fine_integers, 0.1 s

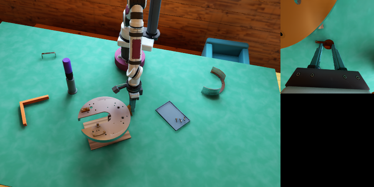R 322 77 18, 0 0 -100, -92 -39 0, 30. Camera 1067 175 1042, -63 -6 -77, -18 98 7
32239,7678,1805,-26126,17382,19,3014

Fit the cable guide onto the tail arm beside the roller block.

32237,7678,1405,-26123,17365,3,3014
